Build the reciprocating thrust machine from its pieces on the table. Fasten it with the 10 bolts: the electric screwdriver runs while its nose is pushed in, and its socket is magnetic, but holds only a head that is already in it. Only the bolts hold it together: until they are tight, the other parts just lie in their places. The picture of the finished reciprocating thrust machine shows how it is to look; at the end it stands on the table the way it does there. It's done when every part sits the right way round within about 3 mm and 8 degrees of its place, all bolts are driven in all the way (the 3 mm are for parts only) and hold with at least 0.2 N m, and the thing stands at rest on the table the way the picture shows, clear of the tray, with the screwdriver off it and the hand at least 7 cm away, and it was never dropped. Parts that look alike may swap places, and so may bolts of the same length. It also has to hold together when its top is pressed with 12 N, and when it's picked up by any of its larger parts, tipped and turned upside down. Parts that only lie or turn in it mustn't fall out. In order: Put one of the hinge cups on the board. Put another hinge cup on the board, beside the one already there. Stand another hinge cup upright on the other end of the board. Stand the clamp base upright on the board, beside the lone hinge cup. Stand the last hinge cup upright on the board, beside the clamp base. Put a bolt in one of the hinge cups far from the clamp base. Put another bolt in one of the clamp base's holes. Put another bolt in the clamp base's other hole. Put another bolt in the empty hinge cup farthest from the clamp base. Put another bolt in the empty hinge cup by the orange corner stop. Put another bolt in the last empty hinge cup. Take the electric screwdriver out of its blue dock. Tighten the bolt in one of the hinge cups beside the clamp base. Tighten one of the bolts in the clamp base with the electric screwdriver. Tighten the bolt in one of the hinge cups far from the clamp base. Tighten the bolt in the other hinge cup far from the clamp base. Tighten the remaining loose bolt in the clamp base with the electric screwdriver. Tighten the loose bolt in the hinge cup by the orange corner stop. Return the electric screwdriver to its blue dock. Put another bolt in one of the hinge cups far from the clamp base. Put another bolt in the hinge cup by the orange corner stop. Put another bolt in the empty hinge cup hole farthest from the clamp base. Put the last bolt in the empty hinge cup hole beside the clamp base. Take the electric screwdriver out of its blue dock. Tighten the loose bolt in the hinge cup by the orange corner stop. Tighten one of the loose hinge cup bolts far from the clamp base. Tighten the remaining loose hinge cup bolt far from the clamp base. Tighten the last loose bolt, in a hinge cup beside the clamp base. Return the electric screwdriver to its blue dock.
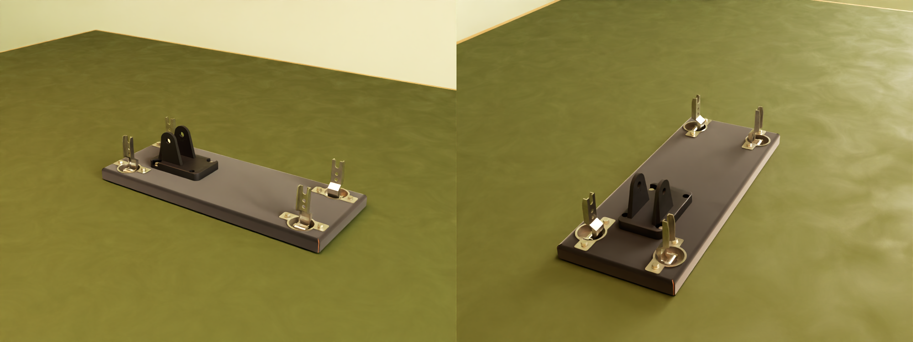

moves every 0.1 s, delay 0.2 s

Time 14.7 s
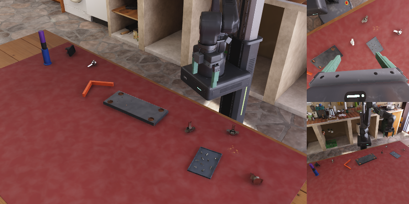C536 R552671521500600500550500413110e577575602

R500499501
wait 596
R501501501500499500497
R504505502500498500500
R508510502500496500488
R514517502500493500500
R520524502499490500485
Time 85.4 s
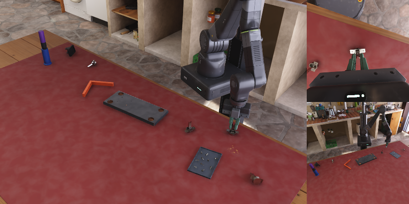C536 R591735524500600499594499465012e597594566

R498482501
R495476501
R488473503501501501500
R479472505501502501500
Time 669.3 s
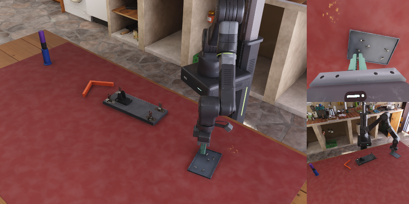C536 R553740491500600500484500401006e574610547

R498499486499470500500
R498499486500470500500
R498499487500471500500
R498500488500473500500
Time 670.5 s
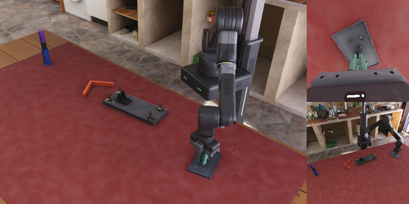C536 R551742479500600500567500426006e573618541

hold
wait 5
R500499501500500500514
R500499501500500500507
hold
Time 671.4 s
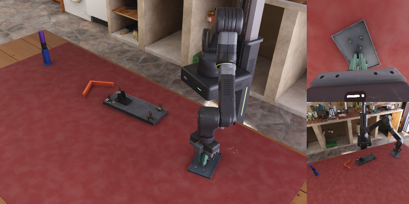C536 R551743479500600500567500426006e573618541

hold
hold
hold
hold
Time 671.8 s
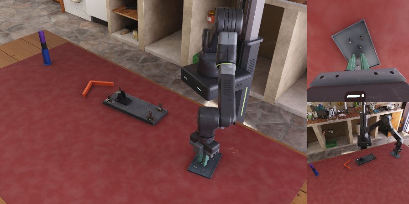C536 R551743479500600500567500426013e573618541

R500496501
R500492501
R500487501
R500484501
R500485501
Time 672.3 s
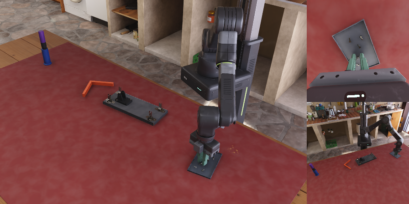C536 R551741479500600500567500426013e573617541

R500489501
R501494501
hold
R500499501
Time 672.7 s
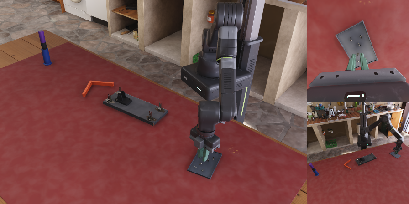C536 R551736479500600500567500426013e573614543

hold
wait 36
R501499501500499501500
R501498501501496502500
R501498501502493503500
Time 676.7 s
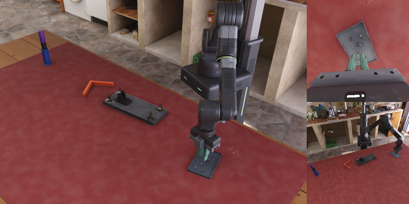C536 R551735479500600500567500426013e573614544

R501498500504489505500
R503497499506484507500
R504497498508479508500
R504497498510477509500
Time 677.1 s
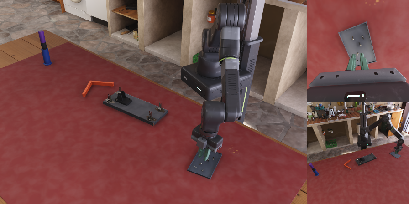C536 R552735478494600504577508436013e575615543

R503497498511476509500
R504496498512475509500
R504496499514476508500
R504495499515477507500
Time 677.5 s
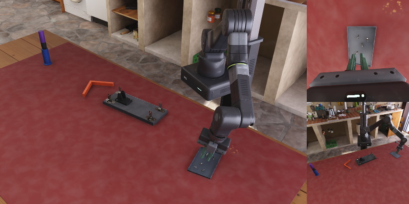C536 R553734477478596515592526470013e580619540

R503495498516477507500
R504495498517477506500
R504496498518478505500
R504496498519479505500
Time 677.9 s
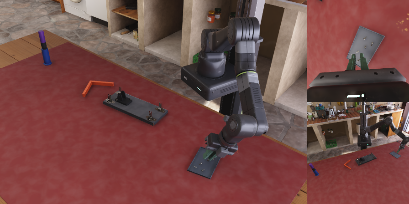C536 R555732476460588526592538512013e587626536

R504495498520480504500
R504495498521481503500
R504495498522482503500
R505495498522483503500
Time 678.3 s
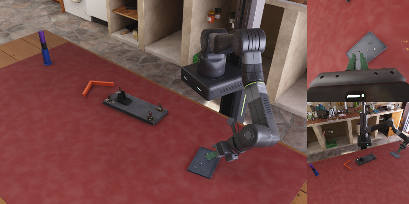C536 R557730474444574536577531555013e593638531

R504496498522484502500
R503499499520486501500
R503505499516490501500
R502510500512493501500
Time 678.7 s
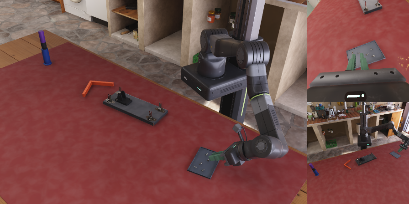C536 R559728473433561543562513577013e597646528

R500513500508496500500
R500512500504498500500
R500510501
R500506501
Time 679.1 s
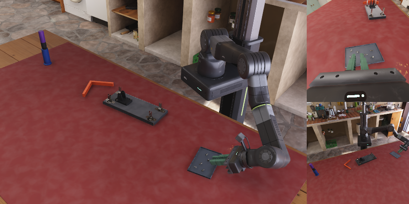C536 R560733472429553546554500584013e599656525

hold
R500500501
hold
hold
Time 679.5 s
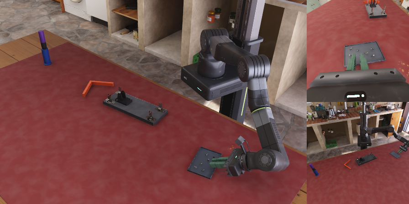C536 R560736472429553546554500584013e599659525

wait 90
R500499502500498499500
R499499503499496498500
R499497504499493497500
R499496505498488495500
R499495507498483494500
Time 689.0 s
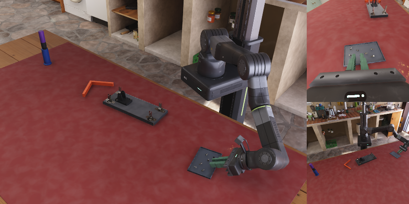C536 R559736473428555542550499586013e600654526

R499494508498478493500
R500493509498474494500
R500492510497473496500
R499492510497473499500
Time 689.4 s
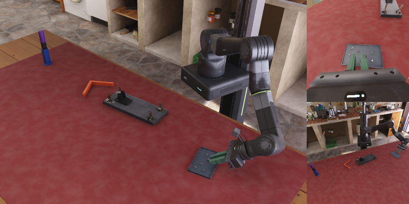C536 R559734475425561523528498596013e600639531

R499492509498473501500
R500492509498474504500
R499493510498476506500
R499498509498479506500
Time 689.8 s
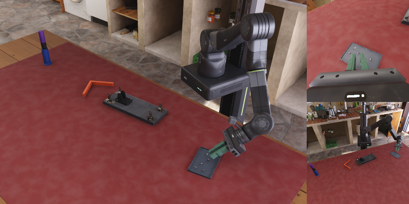C536 R559731479423563489487501599013e600621540

R499505506499484506500
R500509504499489505500
R500512503499494503500
R500511502499497501500
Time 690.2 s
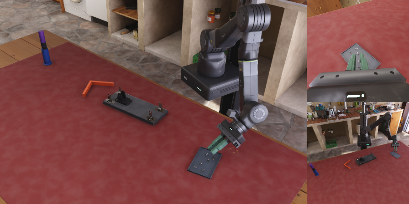C536 R559730482425556464457500590013e596616543

R500509501
R499505500
hold
hold
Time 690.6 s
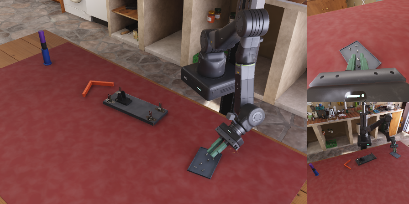C536 R559735483426553458451500587013e595620540

hold
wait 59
R497501499500499500500
R494502497500498500500
R490504495500498500500
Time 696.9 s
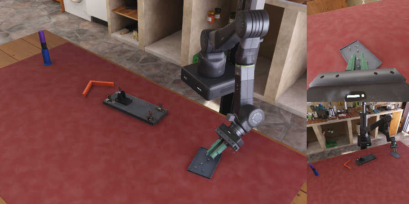C536 R559736483426553458451500587013e595620540

R487505494500497500500
R488505494500497500500
R489505494500498500500
R493505495500498500500
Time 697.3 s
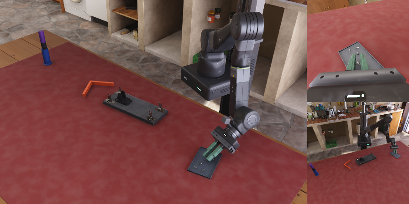C536 R553738480428553456447500585013e589622538

R494505497
R495504498
R496504498
R497502499
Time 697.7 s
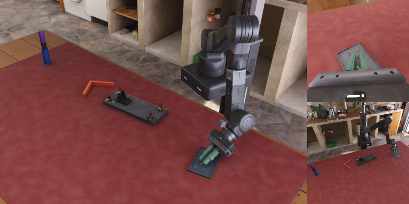C536 R551740478429553455446500584013e586624537

R497501500
hold
hold
hold
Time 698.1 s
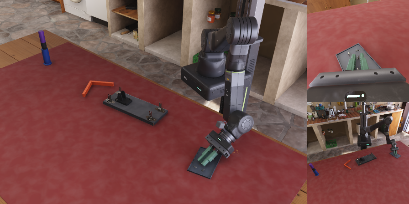C536 R550741477429553454446500584013e585625536

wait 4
R500502501500500500487
hold
hold
R499502501501500499500
hold
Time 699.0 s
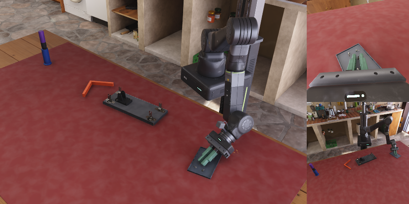C536 R550741477428552454446500584007e585626536

R500500502
R501498502
R503494503
R507488505
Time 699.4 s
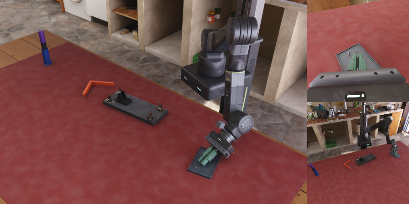C536 R550741477429553454446500584006e585625536

R508487507
R506490506
R504494503
hold
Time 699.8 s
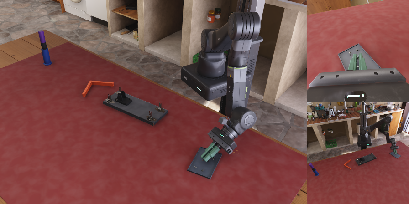C536 R553737479429554454446500584006e587622538

hold
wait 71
R500498501
R500495501
R499491501
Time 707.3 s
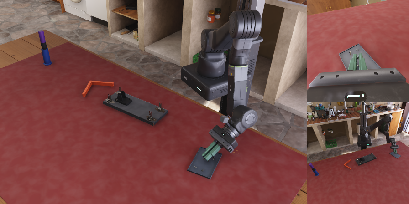C536 R553736479429554454446500584006e588621539

R498485503501501500500
R495481505502501501500
R489480511504503501500
R481481518506505501500
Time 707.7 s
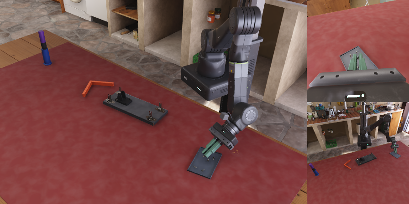C536 R553731480429554456446499584006e588617541

R472486525509507501500
R465492531511510501500
R462495534512511501500
R461497536513512499500
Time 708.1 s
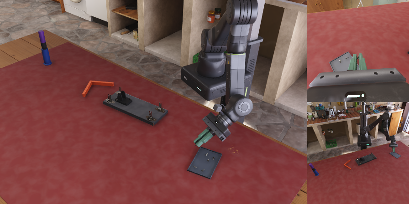C536 R543725489425557468454488588006e585610546

R461497537513512498500
R461497537513512497500
R461497538512513495500
R462497538510514493500
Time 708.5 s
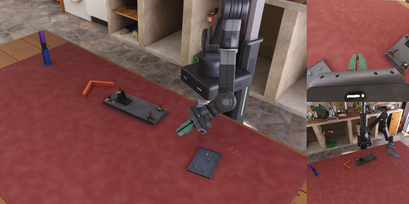C536 R526723504423563493469472591006e578606550

R462497537508514492500
R462497536507514492500
R463497536506514491500
R464497535505514489500
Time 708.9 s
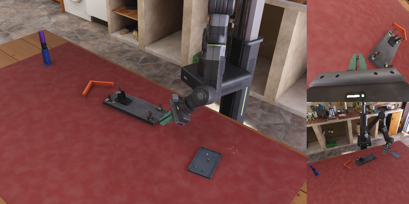C536 R509722521431571517484462591006e567603554

R465497534503514488500
R465497534501513488500
R465497534499513488500
R465496533497513488500
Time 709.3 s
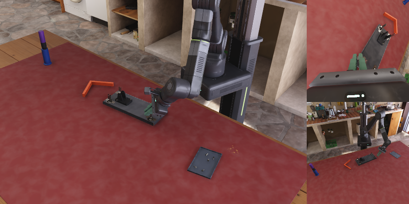C536 R491721538453581536497458591006e550601561

R465496532495513488500
R465496532494512488500
R464497532492511488500
R464497531490510489500
